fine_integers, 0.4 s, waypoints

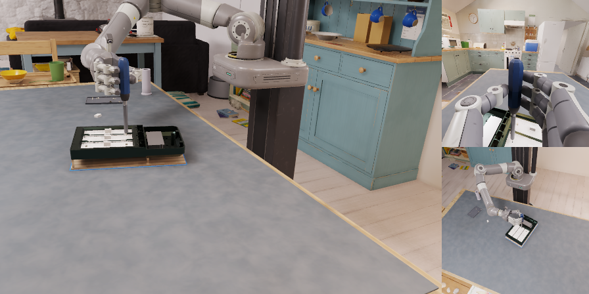R 578 261 224, -9 100 -4, 100 9 -1, 21, tips 0 -24 175, 30 20 178, 0 20 178, -30 20 178. Base. Camera 809 1403 490, -40 -84 -37, -91 41 5
57837,26116,22359,-11706,-12745,-11227,2094,0,-2392,17527,3034,1996,17780,0,2032,17795,-3034,2049,17816,0,0,0

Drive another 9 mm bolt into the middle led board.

57977,25866,21786,-11698,-12667,-11215,605,0,-509,16746,3034,932,17397,0,1125,17493,-3034,1014,17496,0,0,-4
